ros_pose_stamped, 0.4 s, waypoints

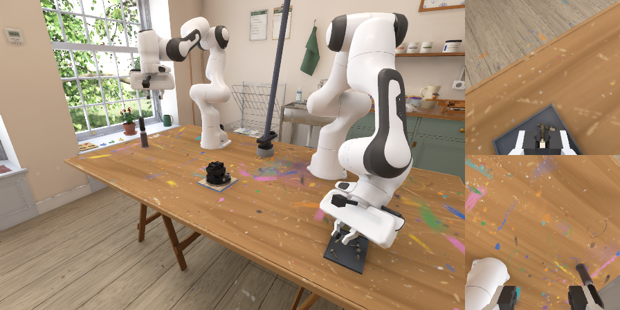R 432 -397 1111, 0 0 -100, 58 -82 0, 47. L 576 507 825, 63 -31 -71, -53 -84 -10, 11. Camera 1137 533 1252, -77 -52 -37, -56 83 0
right_pose: {position: {x: 0.4320, y: -0.3973, z: 1.1110}, orientation: {x: 0.953, y: 0.302, z: 0.000, w: 0.001}}
right_gripper: {position: 0.0468}
left_pose: {position: {x: 0.5757, y: 0.5069, z: 0.8248}, orientation: {x: 0.884, y: -0.275, z: 0.375, w: 0.057}}
left_gripper: {position: 0.0107}

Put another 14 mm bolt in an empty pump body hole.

right_pose: {position: {x: 0.4320, y: -0.3971, z: 1.1110}, orientation: {x: 0.953, y: 0.302, z: 0.000, w: 0.001}}
left_pose: {position: {x: 0.5798, y: 0.4402, z: 0.8316}, orientation: {x: 0.799, y: -0.474, z: 0.371, w: 0.004}}
left_gripper: {position: 0.0000}
